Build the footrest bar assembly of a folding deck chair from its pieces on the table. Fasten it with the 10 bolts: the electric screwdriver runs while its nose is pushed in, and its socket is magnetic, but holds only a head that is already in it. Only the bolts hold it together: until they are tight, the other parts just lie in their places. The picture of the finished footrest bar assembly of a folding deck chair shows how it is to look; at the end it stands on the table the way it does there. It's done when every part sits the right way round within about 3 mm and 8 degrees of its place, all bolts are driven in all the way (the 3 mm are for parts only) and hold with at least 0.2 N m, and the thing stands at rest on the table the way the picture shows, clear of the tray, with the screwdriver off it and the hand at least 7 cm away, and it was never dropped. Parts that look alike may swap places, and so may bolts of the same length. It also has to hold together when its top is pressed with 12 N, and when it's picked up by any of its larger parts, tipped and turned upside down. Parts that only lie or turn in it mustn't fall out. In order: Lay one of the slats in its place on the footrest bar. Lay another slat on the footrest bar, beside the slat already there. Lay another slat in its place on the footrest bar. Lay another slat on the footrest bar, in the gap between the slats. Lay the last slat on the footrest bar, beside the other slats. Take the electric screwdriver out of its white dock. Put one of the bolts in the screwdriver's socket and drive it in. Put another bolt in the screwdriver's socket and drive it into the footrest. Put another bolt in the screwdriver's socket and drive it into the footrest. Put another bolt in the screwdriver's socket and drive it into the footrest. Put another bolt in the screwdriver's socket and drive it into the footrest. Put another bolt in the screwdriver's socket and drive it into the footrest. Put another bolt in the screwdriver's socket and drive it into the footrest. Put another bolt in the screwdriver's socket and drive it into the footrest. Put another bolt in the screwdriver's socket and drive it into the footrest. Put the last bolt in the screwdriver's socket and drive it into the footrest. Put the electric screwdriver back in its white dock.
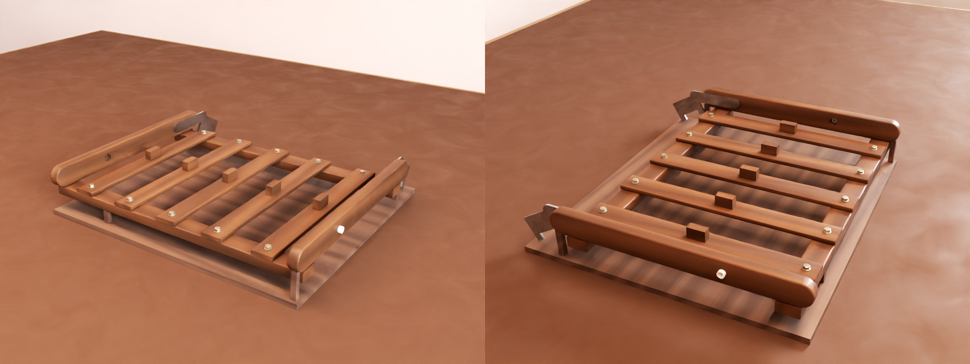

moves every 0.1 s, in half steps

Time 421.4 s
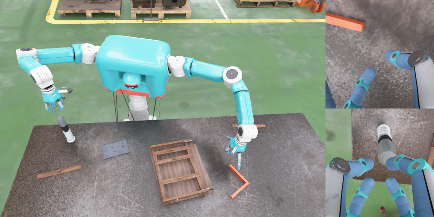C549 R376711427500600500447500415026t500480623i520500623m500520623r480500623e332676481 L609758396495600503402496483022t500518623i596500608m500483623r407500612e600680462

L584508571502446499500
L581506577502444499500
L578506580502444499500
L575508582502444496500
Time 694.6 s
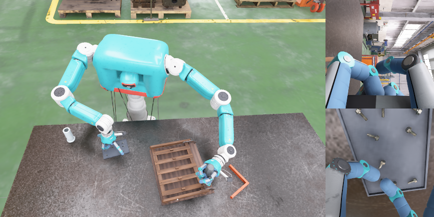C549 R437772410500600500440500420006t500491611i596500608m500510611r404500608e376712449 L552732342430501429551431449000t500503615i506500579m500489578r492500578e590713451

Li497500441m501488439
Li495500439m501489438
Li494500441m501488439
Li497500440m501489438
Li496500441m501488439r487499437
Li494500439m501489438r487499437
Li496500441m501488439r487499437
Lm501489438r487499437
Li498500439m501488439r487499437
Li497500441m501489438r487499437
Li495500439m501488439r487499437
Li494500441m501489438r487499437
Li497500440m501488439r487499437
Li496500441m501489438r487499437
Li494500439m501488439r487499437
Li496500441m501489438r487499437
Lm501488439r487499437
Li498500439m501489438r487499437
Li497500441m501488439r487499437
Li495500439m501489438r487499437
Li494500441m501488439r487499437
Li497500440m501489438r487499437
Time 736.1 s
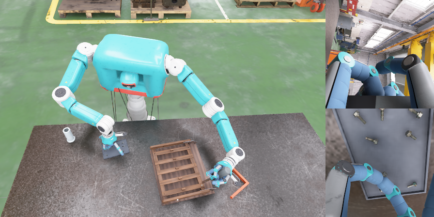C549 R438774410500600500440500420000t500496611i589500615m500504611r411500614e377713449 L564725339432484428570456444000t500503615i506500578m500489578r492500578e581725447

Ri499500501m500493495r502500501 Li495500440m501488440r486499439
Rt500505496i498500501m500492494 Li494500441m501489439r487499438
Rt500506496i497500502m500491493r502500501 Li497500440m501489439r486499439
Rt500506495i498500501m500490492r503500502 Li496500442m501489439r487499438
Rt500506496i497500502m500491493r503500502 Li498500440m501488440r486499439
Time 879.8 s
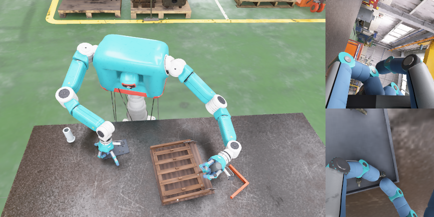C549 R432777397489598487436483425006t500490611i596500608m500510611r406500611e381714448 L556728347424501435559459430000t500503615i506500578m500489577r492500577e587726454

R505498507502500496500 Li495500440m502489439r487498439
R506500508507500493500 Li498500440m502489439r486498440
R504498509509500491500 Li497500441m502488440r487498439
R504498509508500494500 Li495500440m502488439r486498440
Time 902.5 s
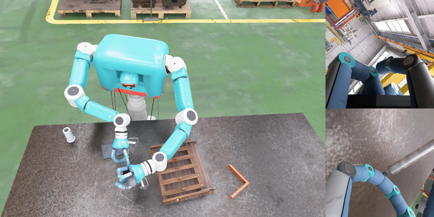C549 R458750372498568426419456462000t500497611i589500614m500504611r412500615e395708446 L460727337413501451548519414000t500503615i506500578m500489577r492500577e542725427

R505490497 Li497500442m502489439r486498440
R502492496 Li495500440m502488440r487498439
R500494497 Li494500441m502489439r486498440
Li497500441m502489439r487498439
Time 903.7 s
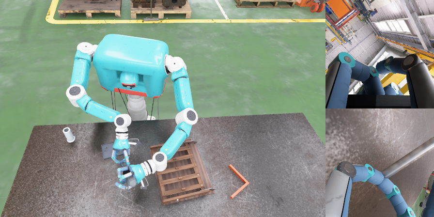C549 R459749371497568427416458465000t500497611i589500614m500504611r412500615e397707446 L460727337413501451548519414000t500503615i506500578m500489577r492500577e542725427

Li497500441m502489439r486498440
Li496500442m502489439r487498439
Li498500441m502489439r486498440
Li497500442m502489439r487498439
Li495500440m502489439r486498440
Li498500440m502489439r487498439
Li497500442m502489439r486498440
Li495500440m502489439r487498439
Li494500441m502489439r486498440
Li497500441m502489439r487498439
Li496500442m502489439r486498440
Li498500441m502489439r487498439
Li497500442m502489439r486498440
Li495500440m502489439r487498439
Li498500440m502489439r486498440
Li497500442m502489439r487498439
Li495500440m502489439r486498440
Li494500441m502489439r487498439
Li497500441m502489439r486498440
Li496500442m502489439r487498439
Li498500441m502489439r486498440
Li497500442m502489439r487498439
Li495500440m502489439r486498440
Li498500440m502489439r487498439
Li497500442m502489439r486498440
Li495500440m502489439r487498439
Li494500441m502489439r486498440
Li497500441m502489439r487498439
Li496500442m502489439r486498440
Li498500441m502489439r487498439
Li497500442m502489439r486498440
Li495500440m502489439r487498439
Li498500440m502489439r486498440
Li497500442m502489439r487498439
Li495500440m502489439r486498440
Li494500441m502489439r487498439
Li497500441m502489439r486498440
Li496500442m502489439r487498439
R500496503i499500501 Li498500441m502489439r486498440
Ri497500502r499500499 Li497500442m502489439r487498439
Ri496500503r501500500 Li495500440m502489439r486498440
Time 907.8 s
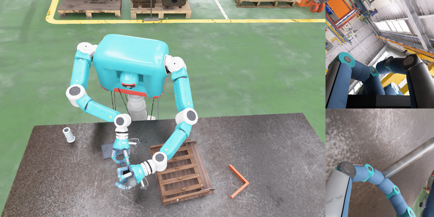C549 R459749371497568427416458465000t500497611i588500615m500504611r411500614e397707446 L460727337413501451548519414000t500503615i506500578m500489577r492500577e542725427

R498498504t500503498i496500503m500496497 Li498500440m502488439r487498439
Rt500502498m500497497r499500499 Li497500442m502489439r486498440
Ri499500500m500498498r496500497 Li495500440m502489439r487498439
R501496504t500501499i502500499r494500496 Li494500441m502489439r486498440
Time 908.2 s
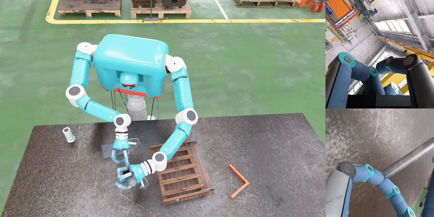C549 R458749371497568427416458465000t500497611i584500617m500504611r414500617e397707446 L460727337413501451548519414000t500503615i506500578m500489577r492500577e542725427

R501498504i504500497m500498499 Li497500441m502489439r487498439
R501498504i505500497r495500496 Li496500442m502489439r486498440
R499500506i504500497m500498499r496500497 Li498500441m502489439r487498439
R499500508 Li497500442m502489439r486498440
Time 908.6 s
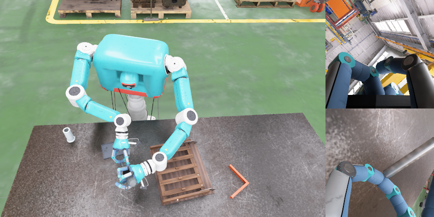C549 R458750372497568427416458465000t500497611i589500614m500504611r409500613e397708446 L460727337413501451548519414000t500503615i506500578m500489577r492500577e542725427

R497500510500498503500i503500498 Li495500440m502489439r487498439
R496500508499494506500m500498499r499500499 Li498500440m502489439r486498440
R497500507501494504500m500498498 Li497500442m502489439r487498439
Ri501500499r499500499 Li495500440m502489439r486498440
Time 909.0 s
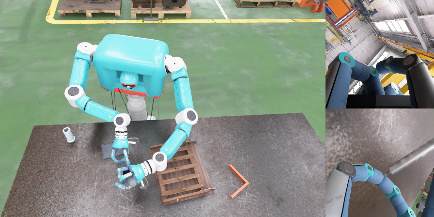C549 R458751373497568427418456462000t500496612i592500612m500505612r408500612e395708446 L460727337413501451548519414000t500503615i506500578m500489577r492500577e542725427

Ri502500498 Li494500441m502489439r487498439
R500496500 Li502500437m502489439r486498440
R500496503i501500499m500498499 Li501500437m502489439r487498439
Li509500433m502489439r486498440
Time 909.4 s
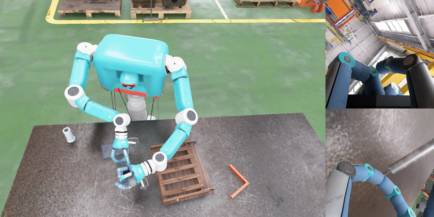C549 R458751373498568427419456462000t500496611i593500611m500505612r408500612e395708446 L460727337413501451548519414000t500503615i506500578m500489577r492500577e542725427

Li509500434m502489439r487498439
Li509500432m502489439r486498440
Li508500433m502489439r487498439
Li511500434m502489439r486498440
Li510500434m502489439r487498439
Li510500435m502489439r486498440
Li513500436m502489439r487498439
Li512500435m502489439r486498440
Li511500437m502489439r487498439
L501494502i514500438m502488439r486498440
Lm502488439r487498439
Li514500440m502488439r486498440
Lm502488440r487498439
Li515500440m502488440r486498440
Lm502488440r487498439
Li513500438m502488440r486498440
Lm502488440r487498439
Li515500439m502488440r486498440
Lm502488440r487498439
Li514500440m502488440r486498440
Lm502488440r487498439
Li514500438m502488440r486498440
Lm502488440r487498439
Li513500438m502488440r486498440
Li513500439m502488440r487498439
Li515500439m502488440r486498440
Lm502488440r487498439
Li514500440m502488440r486498440
Lm502488440r487498439
Li514500438m502488440r486498440
Lm502488440r487498439
Li513500438m502488440r486498440
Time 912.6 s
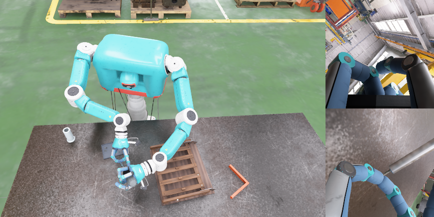C549 R458751373498568427419456462000t500496612i593500611m500505612r407500612e395708446 L460727337413501451548519414000t500503615i506500578m500489577r492500577e542725427

Li513500439m502488440r487498439
Li515500439m502488440r486498440
Lm502488440r487498439
Li514500440m502488440r486498440
Lm502488440r487498439
Li514500438m502488440r486498440
Lm502488440r487498439
Li513500438m502488440r486498440
Li513500439m502488440r487498439
Li515500439m502488440r486498440
Lm502488440r487498439
Li514500440m502488440r486498440
Lm502488440r487498439
Li514500438m502488440r486498440
Lm502488440r487498439
Li513500438m502488440r486498440
Li513500439m502488440r487498439
Li515500439m502488440r486498440
Lm502488440r487498439
Li514500440m502488440r486498440
Lm502488440r487498439
Li514500438m502488440r486498440
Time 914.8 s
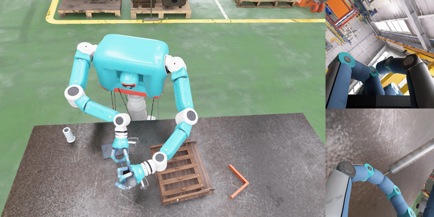C549 R458751373498568427419456462000t500496612i593500611m500505612r407500612e395708446 L460727337413501451548519414000t500503615i506500578m500489577r492500577e542725427

Lm502488440r487498439
Lm502488440r486498440
Li514500440m502488440r487498439
Li516500440m502488440r486498440
Li515500440m502488440r487498439
Lm502488440r486498440
Li514500441m502488440r487498439
Lm502488440r486498440
Li515500439m502488440r487498439
Lm502488440r486498440
Li514500440m502488440r487498439
Lm502488440r486498440
Li514500438m502488440r487498439
Lm502488440r486498440
Lm502488440r487498439
Li514500440m502488440r486498440
Lm502488440r487498439
Li514500437m502488440r486498440
Li514500438m502488440r487498439
Li513500438m502488440r486498440
Li513500439m502488440r487498439
Li515500439m502488440r486498440
Lm502488440r487498439
Li514500440m502488440r486498440
Lm502488440r487498439
Li514500438m502488440r486498440
Lm502488440r487498439
Lm502488440r486498440
Li514500440m502488440r487498439
Lm502488440r486498440
Li514500437m502488440r487498439
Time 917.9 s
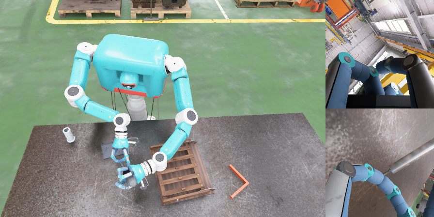C549 R458751373498568427419456462000t500496612i593500611m500505612r407500612e395708446 L460727337413501451548519414000t500503615i506500578m500489577r492500577e542725427

Li514500438m502488440r486498440
Li513500438m502488440r487498439
Li513500439m502488440r486498440
Li515500440m502488440r487498439
Lm502488440r486498440
Li514500440m502488440r487498439
Lm502488440r486498440
Li514500438m502488440r487498439
Lm502488440r486498440
Lm502488440r487498439
Li514500440m502488440r486498440
Lm502488440r487498439
Li514500437m502488440r486498440
Li514500438m502488440r487498439
Li513500438m502488440r486498440
Li513500439m502488440r487498439
Li516500440m502488440r486498440
Li515500440m502488440r487498439
Lm502488440r486498440
Li513500438m502488440r487498439
Lm502488440r486498440
Li515500440m502488440r487498439
Lm502488440r486498440
Lm502488440r487498439
Li514500441m502488440r486498440
Lm502488440r487498439
Li515500439m502488440r486498440
Lm502488440r487498439
Li514500440m502488440r486498440
Lm502488440r487498439
Li514500438m502488440r486498440
Lm502488440r487498439
Lm502488440r486498440
Li514500440m502488440r487498439
Lm502488440r486498440
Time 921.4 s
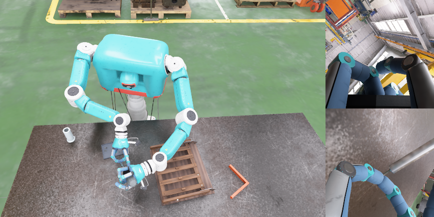C549 R458751373498568427419456462000t500496612i593500611m500505612r407500612e395708446 L460727337413501451548519414000t500503615i506500578m500489577r492500577e542725427

Li514500438m502488440r487498439
Lm502488440r486498440
Li513500438m502488440r487498439
Li513500439m502488440r486498440
Li516500440m502488440r487498439
Li515500440m502488440r486498440
Lm502488440r487498439
Li513500438m502488440r486498440
Lm502488440r487498439
Li515500440m502488440r486498440
Lm502488440r487498439
Lm502488440r486498440
Li514500441m502488440r487498439
Lm502488440r486498440
Li515500439m502488440r487498439
Lm502488440r486498440
Li514500440m502488440r487498439
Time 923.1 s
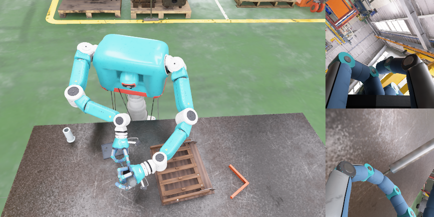C549 R458751373498568427419456462000t500496611i593500611m500505612r407500612e395708446 L460727337413501451548519414000t500503615i506500578m500489577r492500577e542725427

Lm502488440r486498440
Li514500438m502488440r487498439
Lm502488440r486498440
Lm502488440r487498439
Li514500440m502488440r486498440
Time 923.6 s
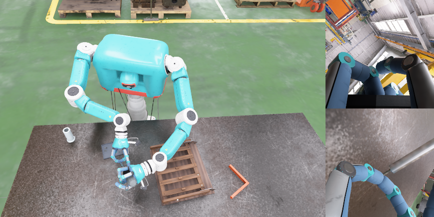C549 R458751373498568427419456462000t500496612i593500611m500505612r407500612e395708446 L460727337413501451548519414000t500503615i506500578m500489577r492500577e542725427

Lm502488440r487498439
Rr498500498 Li514500438m502488440r486498440
Rt500500499m500499499r497500498 Lm502488440r487498439
Rt500497499i501500499m500502499r497500497 Li513500438m502488440r486498440
Rt500495500i503500498m500504500 Li513500439m502488440r487498439
Rt500495500m500505500r498500498 Li516500440m502488440r486498440
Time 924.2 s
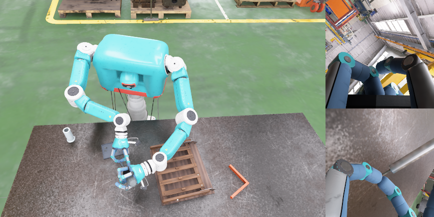C549 R458751373497568427419456462000t500493611i595500609m500507611r405500610e395708446 L460727337413501451548519414000t500503615i506500578m500489577r492500577e542725427

Li515500440m502488440r487498439
Rt500498500r499500499 Lm502488440r486498440
Li513500438m502488440r487498439
Lm502488440r486498440
R499496506 L502494499i515500440m502488440r487498439
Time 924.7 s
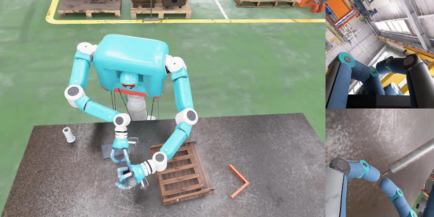C549 R458750373498568427419456462006t500490611i596500609m500510611r404500609e395708446 L460727337413501451548519414000t500503615i506500578m500489577r492500577e542725427

R498498511 L505490497m502488440r486498440
R494496523502500499500 L513484494m502488440r487498439
R492496537503502498500 L526480492499500498500i514500441m502488440r486498440
R488494550513508491500 L543474495498498497500m502488440r487498439
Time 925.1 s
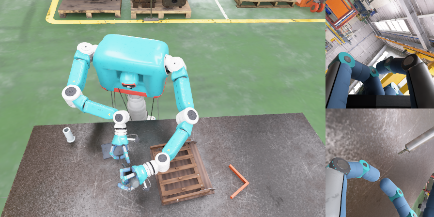C549 R456751379498570428417459462006t500490611i596500609m500510611r404500608e392709446 L465724335413500451548518414000t500503615i506500578m500489577r492500577e543723426

R486492561524514486500 L560472499495498496500i515500439m502488440r486498440
R483496570537522479500e473504504 L577472509493498493500m502488440r487498439
R482506579549528473500 L588470521493498493500i514500440m502488440r486498440
R484516582557534473500 L596474526491498494500m502488440r487498439
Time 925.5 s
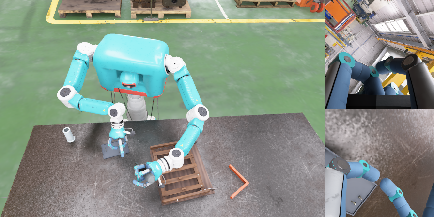C549 R452752395501589454406485469006t500490611i596500609m500510611r404500608e385711447 L482719338414501449551511415000t500503615i506500578m500489577r492500577e557721430

R486532581557536477500 L597482527490498492500i514500438m502488440r486498440
R486546571552534480500 L596486526490498492500m502488440r487498439
R485556559547530484500e488546514 L594490527491498494500m502488440r486498440
R487556548538524491500 L593494528491498494500i514500440m502488440r487498439
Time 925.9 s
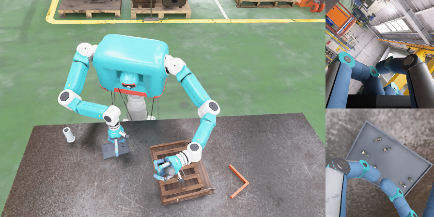C549 R449764410507599489401506492006t500490611i596500609m500510611r404500608e383720450 L503718343415501447553502415000t500503615i506500578m500489577r492500577e573721438

R492552537527518493500 L592498523490496492500m502488440r486498440
R497538524517512496500 L591500522490496492500i514500438m502488440r487498439
R496524512509506499500 L591506522490498492500m502488440r486498440
R498510504 L592510523491498494500i513500438m502488440r487498439
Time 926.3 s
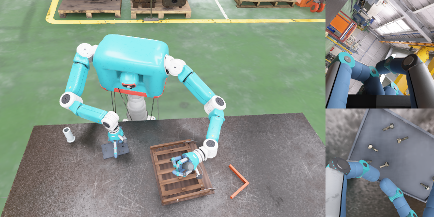C549 R448771415508600500400508500006t500490611i596500609m500510611r404500608e382727452 L524719348417501445555492417000t500503615i506500578m500489577r492500577e584722447

R500502503 L597512527491498494500i513500439m502488440r486498440
L596516528490498492500i516500440m502488440r487498439
L589520526491498494500i515500440m502488440r486498440
L577522519494498495500m502488440r487498439
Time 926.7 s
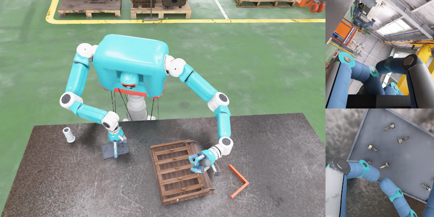C549 R448772415508600500400508500006t500490611i596500609m500510611r404500608e382727452 L544724354418501443556484419000t500503615i506500578m500489577r492500577e590724456

L566520515494498495500i513500438m502488440r486498440
L549512510495498496500m502488440r487498439
L532504507i515500440m502488440r486498440
L517500503499500498500m502488440r487498439
